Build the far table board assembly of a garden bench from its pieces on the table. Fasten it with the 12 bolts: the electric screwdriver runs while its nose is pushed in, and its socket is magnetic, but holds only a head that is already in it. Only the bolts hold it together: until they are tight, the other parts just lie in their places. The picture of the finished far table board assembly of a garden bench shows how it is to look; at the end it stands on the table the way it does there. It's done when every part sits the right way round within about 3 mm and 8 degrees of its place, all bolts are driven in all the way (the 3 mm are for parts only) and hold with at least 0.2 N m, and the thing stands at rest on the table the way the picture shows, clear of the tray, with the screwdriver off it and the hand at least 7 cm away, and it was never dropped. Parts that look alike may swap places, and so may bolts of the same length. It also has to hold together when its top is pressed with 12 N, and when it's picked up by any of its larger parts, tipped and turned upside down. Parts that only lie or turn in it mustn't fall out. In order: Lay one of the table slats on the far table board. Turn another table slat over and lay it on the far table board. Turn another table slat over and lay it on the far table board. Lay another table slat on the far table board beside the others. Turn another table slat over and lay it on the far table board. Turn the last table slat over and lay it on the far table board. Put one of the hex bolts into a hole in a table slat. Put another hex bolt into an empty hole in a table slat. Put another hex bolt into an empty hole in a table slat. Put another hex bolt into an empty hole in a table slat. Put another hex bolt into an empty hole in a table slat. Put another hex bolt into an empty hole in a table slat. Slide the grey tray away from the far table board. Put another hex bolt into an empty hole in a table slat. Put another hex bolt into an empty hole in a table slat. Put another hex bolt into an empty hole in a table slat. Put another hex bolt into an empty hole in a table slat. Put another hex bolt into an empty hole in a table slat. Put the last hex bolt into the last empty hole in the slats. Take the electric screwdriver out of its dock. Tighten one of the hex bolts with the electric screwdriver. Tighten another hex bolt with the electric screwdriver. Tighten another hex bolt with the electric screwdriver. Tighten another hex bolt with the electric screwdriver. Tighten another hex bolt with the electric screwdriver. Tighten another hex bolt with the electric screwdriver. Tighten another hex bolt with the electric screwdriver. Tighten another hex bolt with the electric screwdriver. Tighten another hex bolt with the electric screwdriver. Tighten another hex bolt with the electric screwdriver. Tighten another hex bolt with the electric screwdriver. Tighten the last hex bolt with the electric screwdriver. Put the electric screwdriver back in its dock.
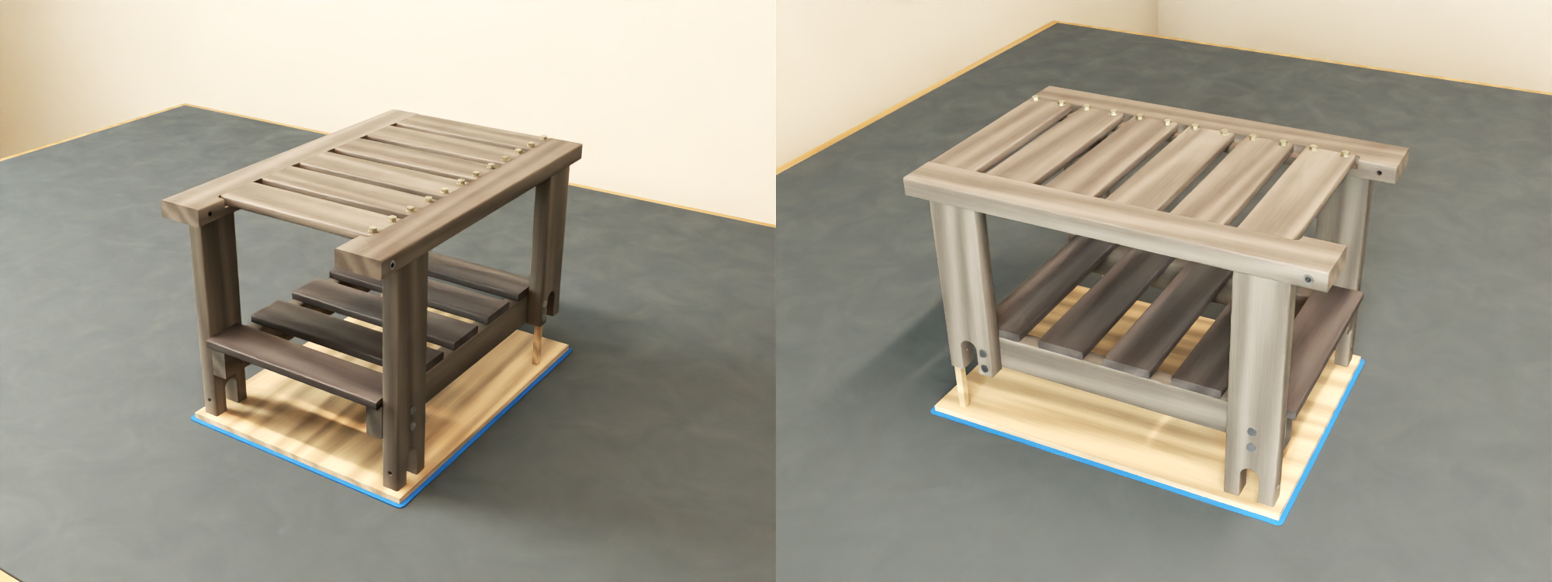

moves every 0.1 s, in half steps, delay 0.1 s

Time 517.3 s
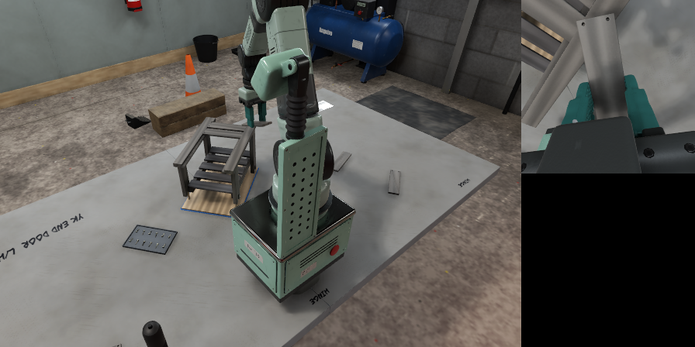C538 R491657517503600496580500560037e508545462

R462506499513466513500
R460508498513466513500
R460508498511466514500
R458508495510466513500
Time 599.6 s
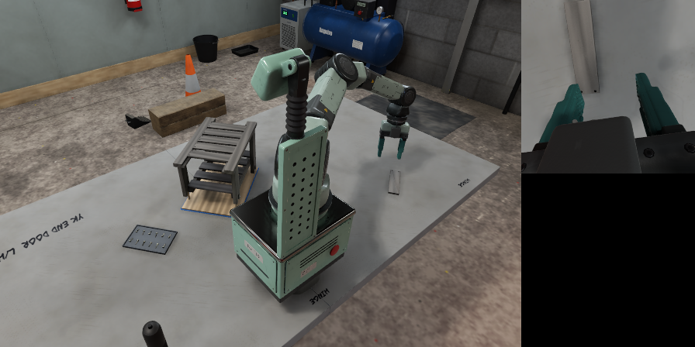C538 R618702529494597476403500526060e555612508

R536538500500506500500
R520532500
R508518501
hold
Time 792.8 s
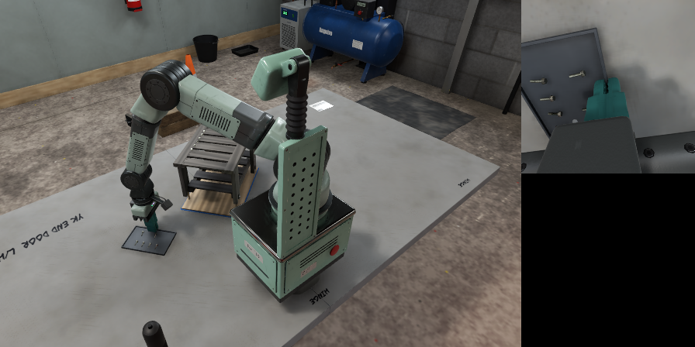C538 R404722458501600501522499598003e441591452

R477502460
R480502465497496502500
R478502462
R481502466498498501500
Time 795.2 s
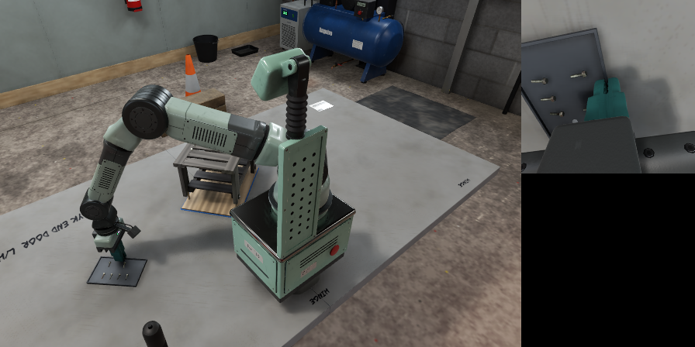C538 R386722428501600500508500600003e434598431

R481502466
R481502466498496501500
R482502463497496502500
R481502462497498502500
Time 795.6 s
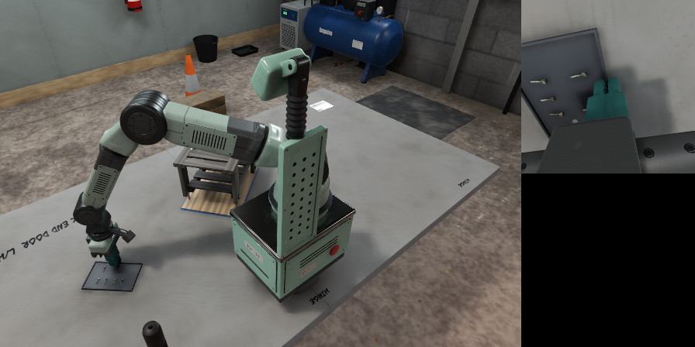C538 R383722423501600501506499600003e433599428

R481502459497498502500
R483500465497498502500
R484500467
R484502469497498502500
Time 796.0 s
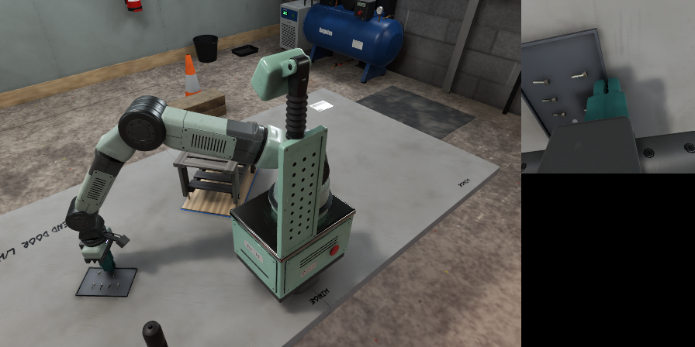C538 R381722419501600501503499600003e433601425

R487500477
hold
R492500483
R495500486
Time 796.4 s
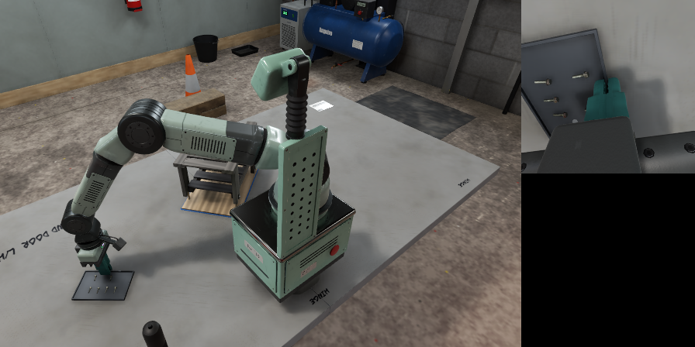C538 R379722416501600501502499600003e432602424

hold
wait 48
R495500491497502502514
R495500491497502502511
hold
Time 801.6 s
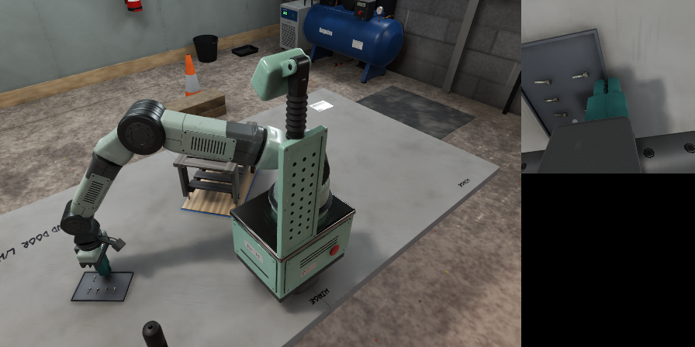C538 R379722415501600501502499600003e432602423

hold
hold
R500490500
R502476499
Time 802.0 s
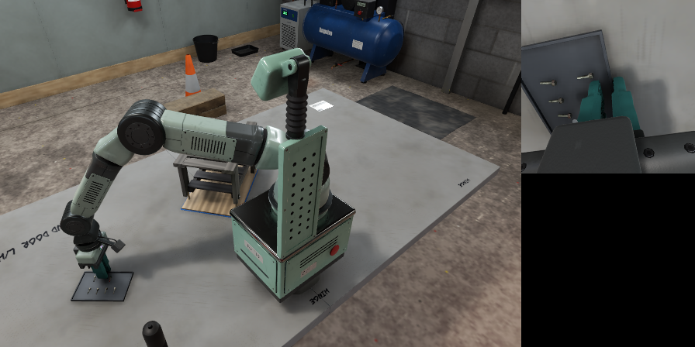C538 R379722414500600500503500600014e432602423

R499472496500492503500
R497478492501484507500
R493488491499474511500
R490494487498468514503
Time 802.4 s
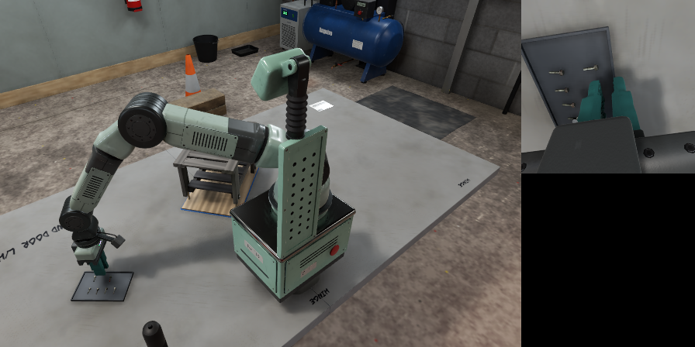C538 R378717413497600500495500600014e434598424

R490498487497464515500
R490498487497464515500
R491498489497464515495
R494498489494464515500
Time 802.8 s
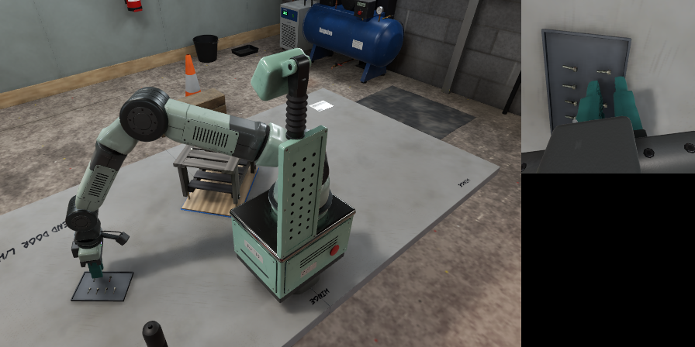C538 R376716411487599495470501595017e435596426

R494496489493464513500
R493496488493466513500
R495496486491466515500
R496496488490464513500
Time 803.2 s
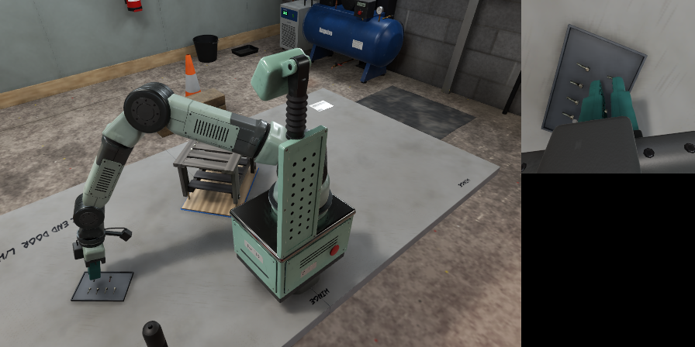C538 R375716408479597486447501585012e435595433

R495496486490464513500
R495498484489464511500
R496498485489464511500
R497498487487464510500
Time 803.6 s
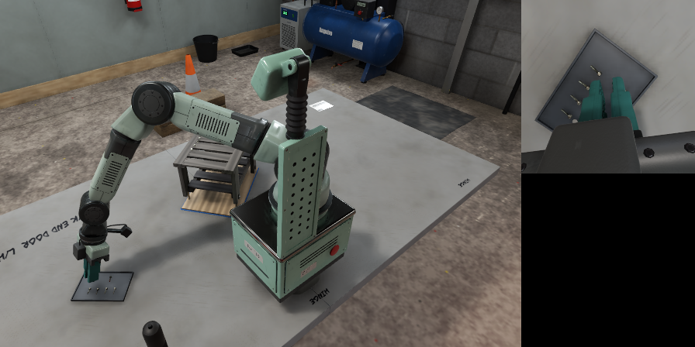C538 R374715406476593473427501568012e436598444

R496498485486464508500
R496498485486464508500
R496496485486466508500
R496496488485466507500
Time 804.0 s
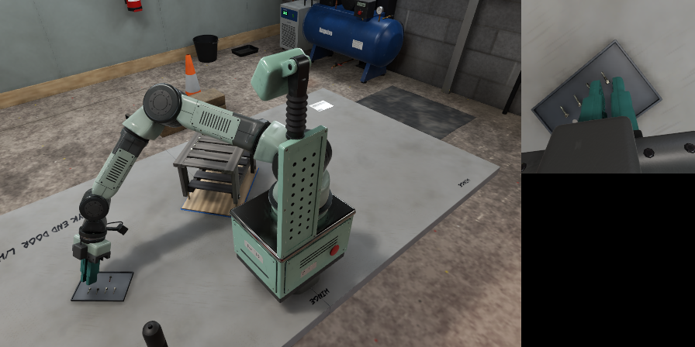C538 R373715402479589459412501547012e438607458

R497496487484466505500
R500498487485468504500
R500500487488472504500
R499500488490476503500
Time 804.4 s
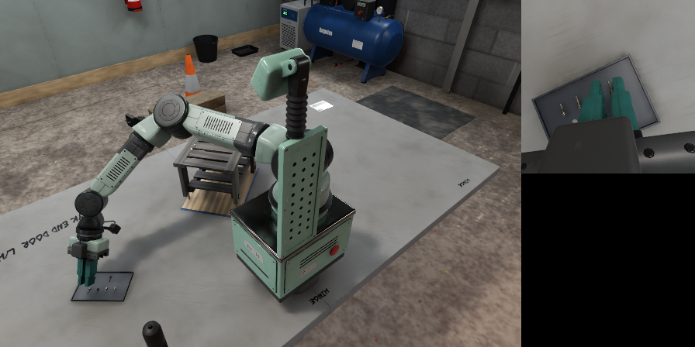C538 R373714400488583446403502525012e439620466

R497502487491484502500
R497506487496490501500
R499506488
R498502494
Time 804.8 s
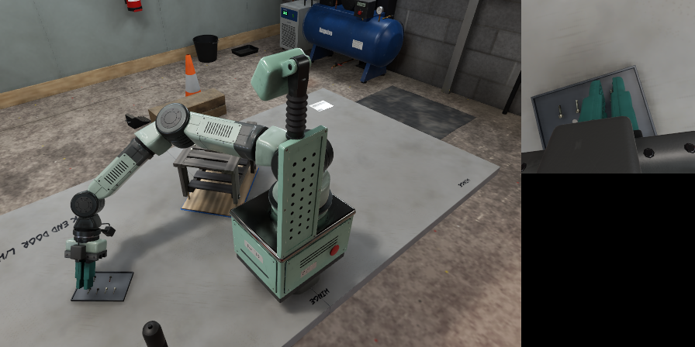C538 R372715397493580441401501514012e439628467

hold
hold
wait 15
R500502500496500501500
R500504500491498502500
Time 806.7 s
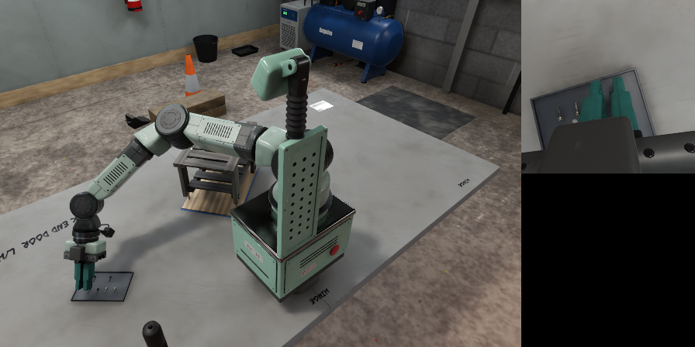C538 R372715397493580441401501514012e439628466

R501508504487498503500
R501508504486498501500
R501508504486500501500
R500506503487500503500
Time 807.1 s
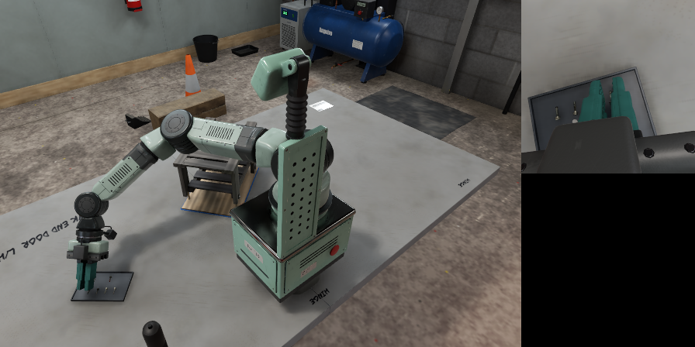C538 R372716398493574434401502512012e441634469

R501508504485500504500
R502508503484498502500
R501508504484498502500
R499506506485500504500
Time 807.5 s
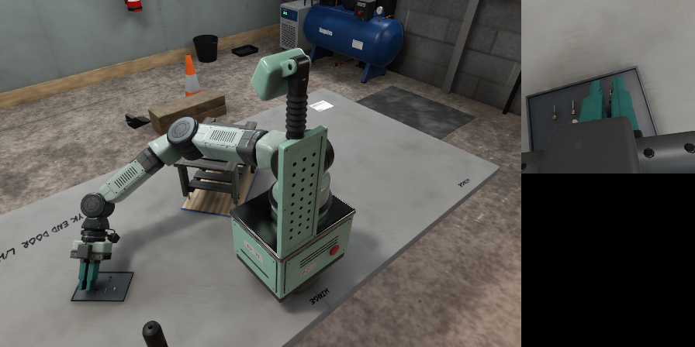C538 R373718398492567426401501512012e444641472

R501508502490500503500
R500510500496500501500
R500510500
hold
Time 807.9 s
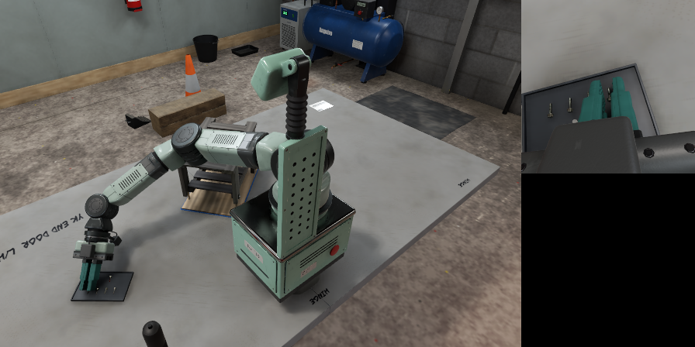C538 R372719399491562422401500512012e446647473

R500500500
hold
hold
hold
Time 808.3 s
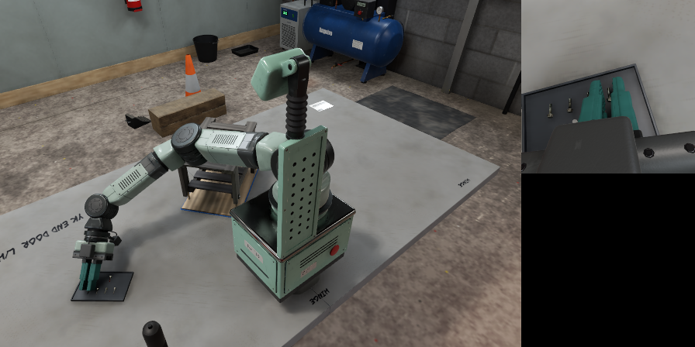C538 R372719399491562422401500512012e445647473

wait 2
R501500502
hold
R501500502
R503500500500500500488
hold
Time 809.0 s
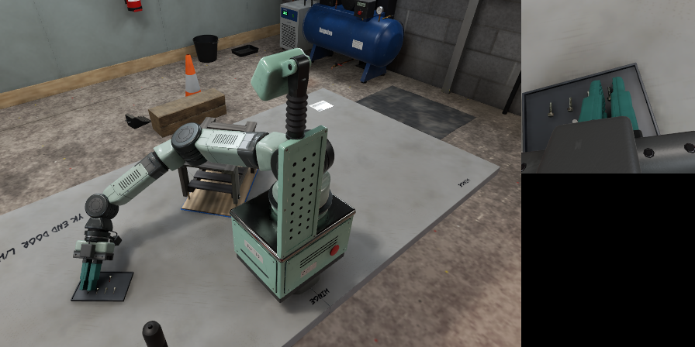C538 R373719399491562422401500512012e446647473

hold
hold
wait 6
Re495488496
hold
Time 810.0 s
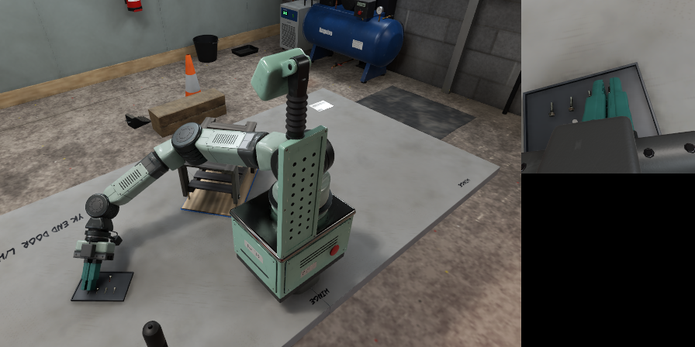C538 R373719399491562422401500512006e446647474

hold
hold
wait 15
R501488502
R502474503
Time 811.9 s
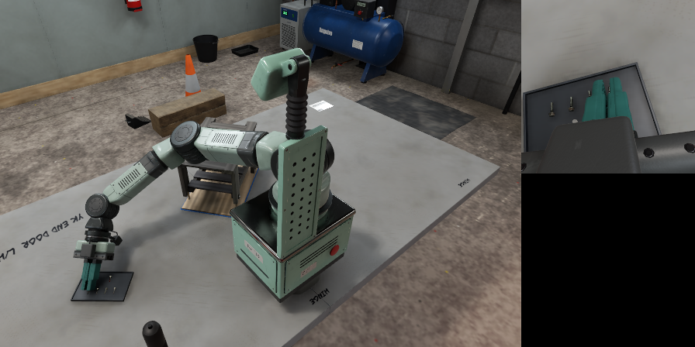C538 R373719399491562422401500512006e445645473

R511458514503500500500
R521448527504500499500
R531440544512502499500
R540438558518504497500
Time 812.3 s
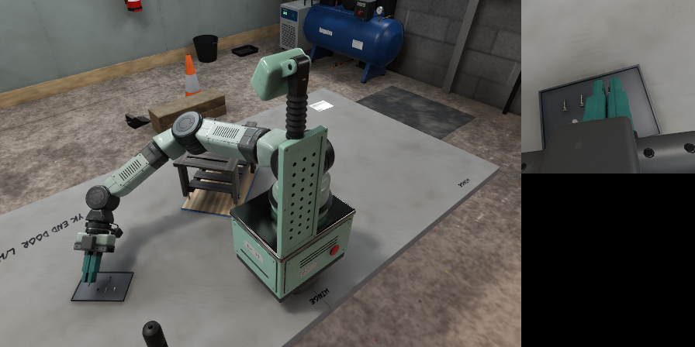C538 R375712402491564423401500512006e447638478

R547440570526506495500
R549442573534506494500
R548444579538506493500
R547448580535506493500
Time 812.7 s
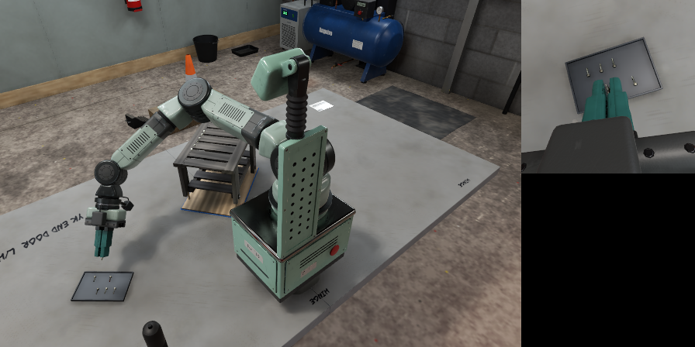C538 R384699415489576436401500516006e454614485

R548448584534506491500
R549448586537506492500
R552448584537506492500
R555448581535506490500
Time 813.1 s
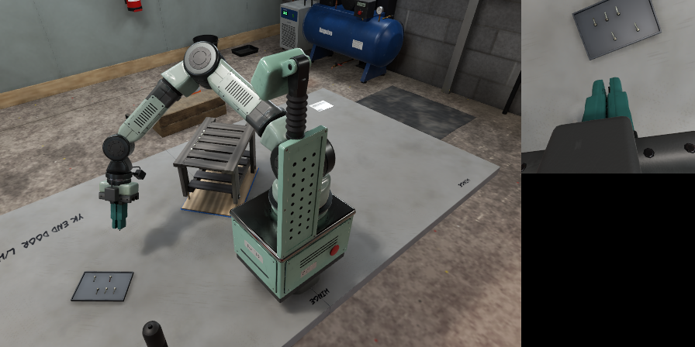C538 R394688433491590458402500521006e462589483

R556450578537506489500
R555450581537506489500
R555452581537506489500
R556456583536508487500
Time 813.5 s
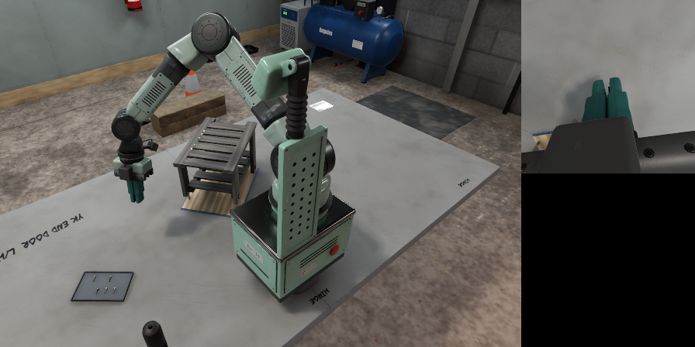C538 R406677449496598483403500526006e471569475

R559458586536508487500
R559460586534506489500
R560462590534506489500
R560466590534506489500
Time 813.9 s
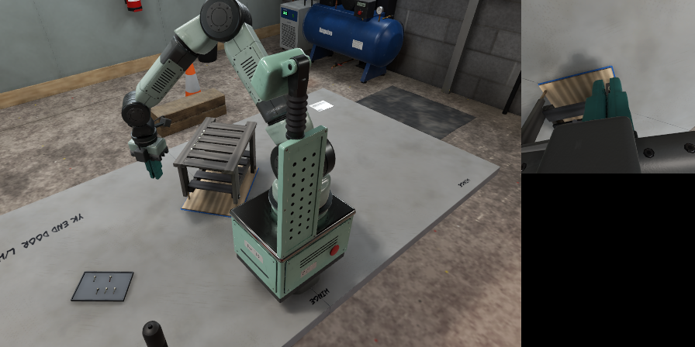C538 R418669467503600508405500531006e479558466

R556474586527506489500
R549484573519504492500
R542498561514502495500
R537512547
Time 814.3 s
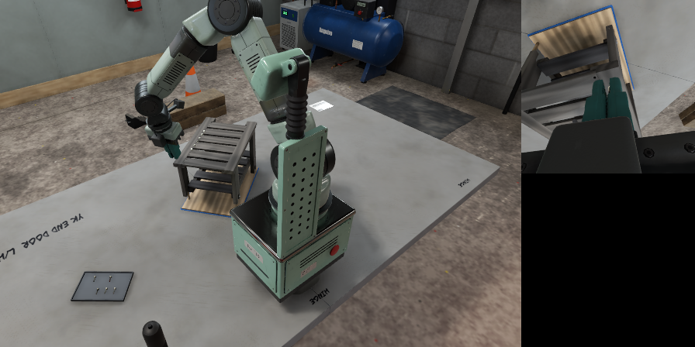C538 R430663484510596526406500535006e484552462

R524520527e503508518
R511520514502500499500
R504514505
hold
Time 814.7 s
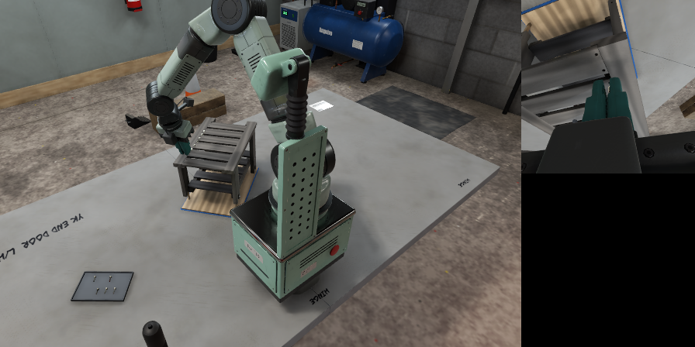C538 R435666491512595530406501535006e485553464

hold
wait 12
R501502504
R502504509
R503506510
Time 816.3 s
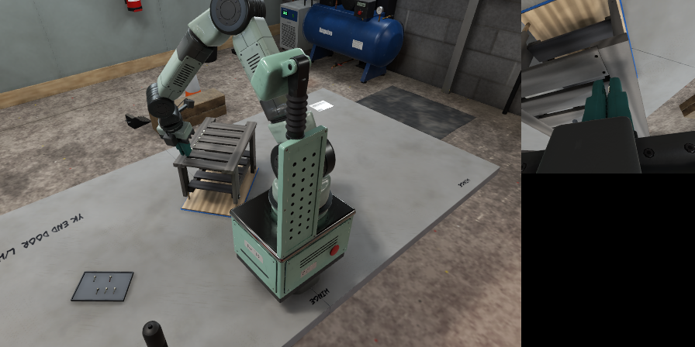C538 R435667492512595530406501535006e485553465

R503508508
R501508504
R500508503
R500506500
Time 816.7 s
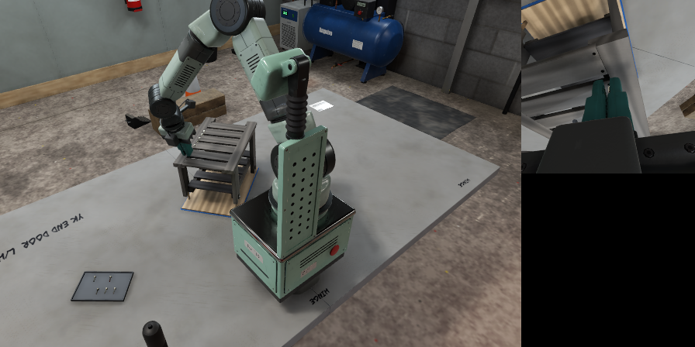C538 R436668493512595530406501535006e484554466

R499506498
R500506497
hold
R500500500
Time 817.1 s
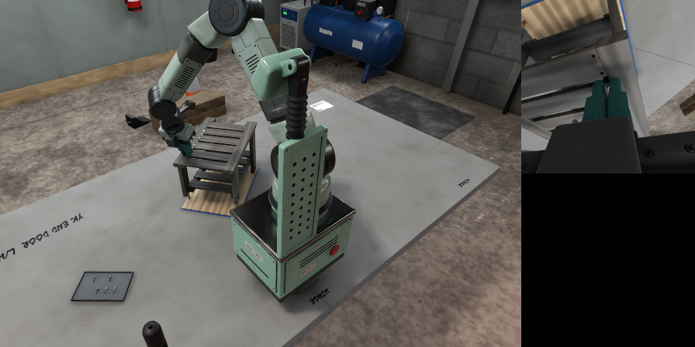C538 R436669493512594531406501535006e484554466

hold
R501500502500500500500
R500500500
hold
